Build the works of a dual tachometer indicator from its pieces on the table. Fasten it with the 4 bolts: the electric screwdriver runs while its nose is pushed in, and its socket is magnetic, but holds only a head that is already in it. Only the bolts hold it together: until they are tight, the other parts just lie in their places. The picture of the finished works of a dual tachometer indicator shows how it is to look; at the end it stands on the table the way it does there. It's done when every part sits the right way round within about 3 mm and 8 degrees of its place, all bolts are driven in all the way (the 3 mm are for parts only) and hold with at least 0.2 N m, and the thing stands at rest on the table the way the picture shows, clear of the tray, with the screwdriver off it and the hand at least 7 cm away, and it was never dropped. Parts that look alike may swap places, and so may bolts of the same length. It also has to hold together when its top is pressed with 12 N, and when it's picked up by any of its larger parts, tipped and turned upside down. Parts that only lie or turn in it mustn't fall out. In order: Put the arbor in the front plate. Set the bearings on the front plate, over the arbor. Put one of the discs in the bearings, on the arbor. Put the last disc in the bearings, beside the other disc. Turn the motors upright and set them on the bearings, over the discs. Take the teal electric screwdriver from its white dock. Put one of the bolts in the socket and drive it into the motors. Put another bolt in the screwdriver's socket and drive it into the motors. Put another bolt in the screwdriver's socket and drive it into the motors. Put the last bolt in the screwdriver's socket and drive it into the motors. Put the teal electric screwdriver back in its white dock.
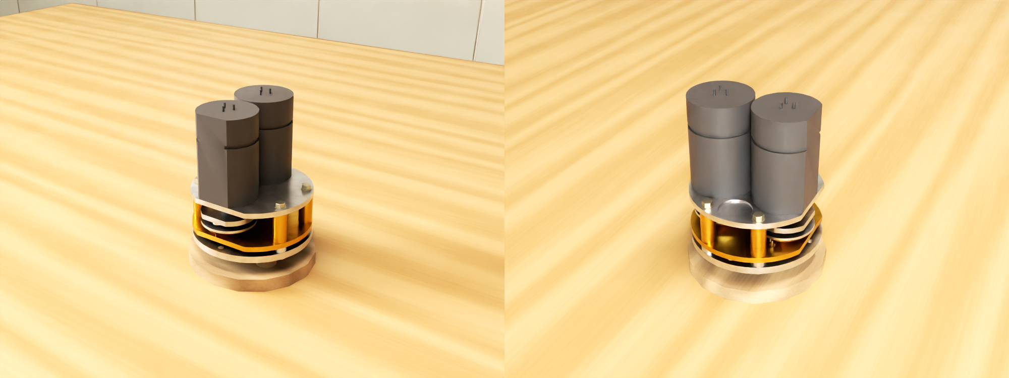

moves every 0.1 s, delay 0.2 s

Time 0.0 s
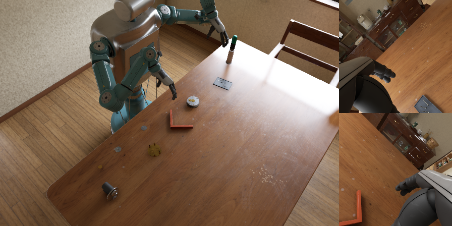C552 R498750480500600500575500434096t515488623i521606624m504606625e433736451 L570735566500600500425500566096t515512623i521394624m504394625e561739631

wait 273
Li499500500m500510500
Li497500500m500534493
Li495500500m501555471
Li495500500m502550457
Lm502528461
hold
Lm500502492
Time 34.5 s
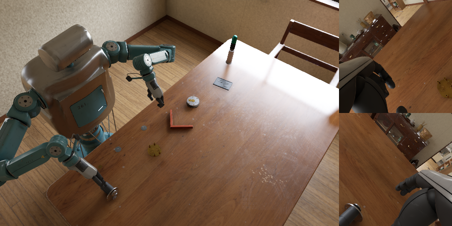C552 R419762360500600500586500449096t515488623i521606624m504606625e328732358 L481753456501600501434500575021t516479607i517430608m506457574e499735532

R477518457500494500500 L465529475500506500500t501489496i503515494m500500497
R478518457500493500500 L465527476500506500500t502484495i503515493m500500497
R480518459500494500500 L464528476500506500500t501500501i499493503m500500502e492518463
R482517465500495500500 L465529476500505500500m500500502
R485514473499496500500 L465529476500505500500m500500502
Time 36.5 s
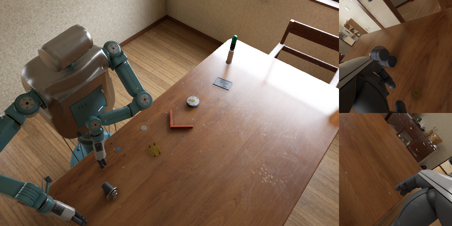C552 R403776329500600500593500464096t515488623i521606624m504606625e313729363 L414809407501600500467500594016t518475606i517431608m506456574e464766475

hold
hold
hold
hold
hold
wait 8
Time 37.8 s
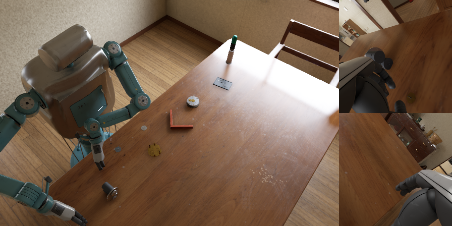C552 R403776329500600500593500464096t515488623i521606624m504606625e313729363 L413809406500600500467500595016t518475606i517431608m506456574e463767475

hold
L499502500
L498505500
L498510499e495509504
L497514499e491515508
L497517500
L497518499
L498517498e493509505
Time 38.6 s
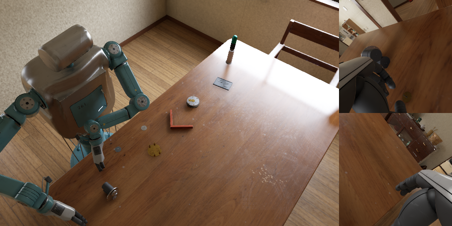C552 R403776329500600500593500464096t515488623i521606624m504606625e313729363 L412814406500600501467499595016t518475606i517431608m506456574e460771477

L499513498
L499508499e494509506
L500504500
L500503500e495507505
hold
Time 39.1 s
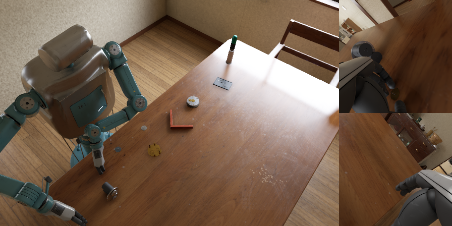C552 R403776329500600500593500464096t515488623i521606624m504606625e313729363 L411820405500600500467500595016t518475606i517431608m506456574e457775479

hold
hold
Lt499500500i499499501
hold
hold
L500502501
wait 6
Li499499502
hold
L500501501
L500498501
L501496500i499498501
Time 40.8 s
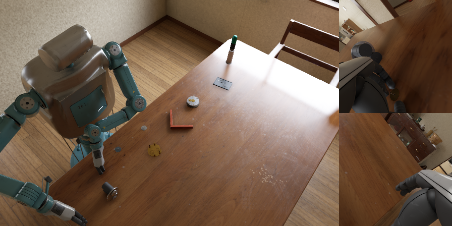C552 R403776329500600500593500464096t515488623i521606624m504606625e313729363 L411820405500600500467500595016t517475606i517432608m506456574e456776480

L501496500
Li500500499
Li500501499
hold
hold
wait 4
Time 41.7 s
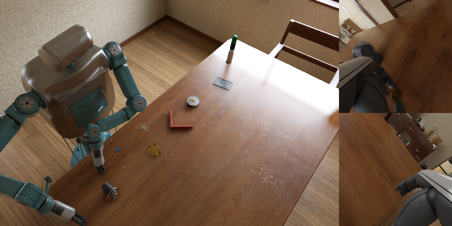C552 R403776329500600500593500464096t515488623i521606624m504606625e313729363 L411819405500600500467500595016t517475606i517431608m506456574e456776480

Lt501495500i501506500
Lt501490500i501511500
Lt500498500i500502499
Lt500498499i500502498m500500497
hold
Lm500500497
Lt500499500i500501500m500500497
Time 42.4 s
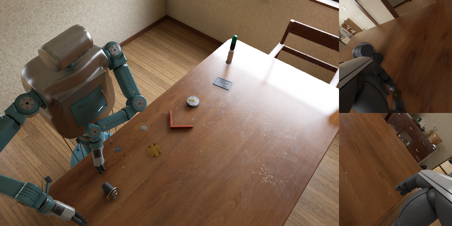C552 R403776329500600500593500464096t515488623i521606624m504606625e313729363 L411819405500600500467500595008t517469606i518437607m506456572e456776480

Li500502500m500500497
Lt500498500m500500497
Lm500500497
Lt501498499i500502500
hold
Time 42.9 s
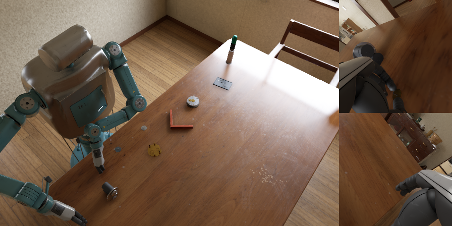C552 R403776329500600500593500464096t515488623i521606624m504606625e313729363 L411819405500600500467500595007t517469606i518438607m506456568e456776480

Lt501498499
Li500503499
hold
Lt500498500
L500500500
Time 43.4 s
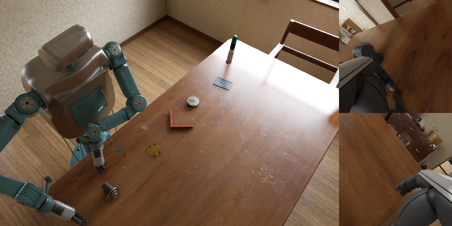C552 R403776329500600500593500464096t515488623i521606624m504606625e313729363 L411819405500600500467500595006t518468606i518438607m506456566e456776480

L500497500
L500492500
L501487501t500497499
L506485505500498499500
L513484510500496499500
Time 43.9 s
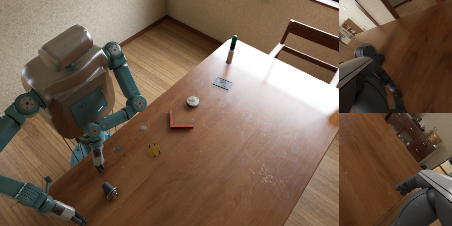C552 R403776329500600500593500464096t515488623i521606624m504606625e313729363 L411816406500600500467500595005t518468606i518439607m506456566e457775479

L521486516500493500500
L529488523500491500500e521500518
L534490528500489500500
L537490530500488500500
L538491532501487500500e522499529
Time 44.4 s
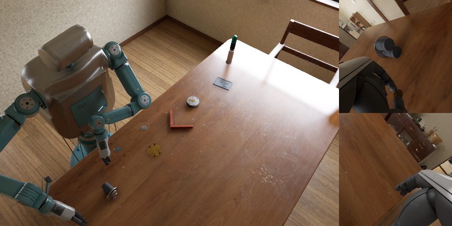C552 R403776329500600500593500464096t515488623i521606624m504606625e313730363 L423809415500600500455500589005t518468606i518439607m506456566e465775486

L539491532501487500500
L540493532500487500500
L540496532500487499500e520496535
L540498532501487499500
L540499531501487500500
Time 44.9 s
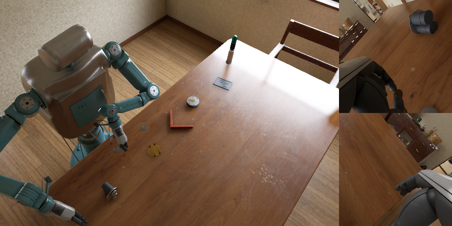C552 R403776329500600500593500464096t515488623i521606624m504606625e313729363 L441805430500600499438500578005t518468606i518439607m506456566e474775500

L539501531501487500500
L539501532500487500500e514489539
L538501532500487499500
L539501532500487499500
L538501532501488500500
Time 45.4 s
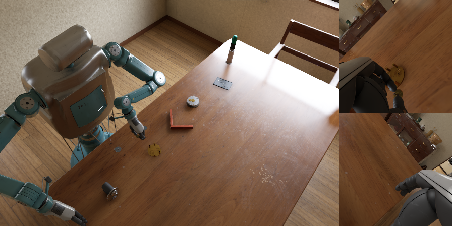C552 R403776329500600500593500464096t515488623i521606624m504606625e313729363 L463805449500600500420500560005t518468606i518439607m506456566e483770524

L539501533501488500500e507480540
L539501533500487500500
L539501533500487499500t499498499
L539500532500487499500
L539500531500487500500e502474530
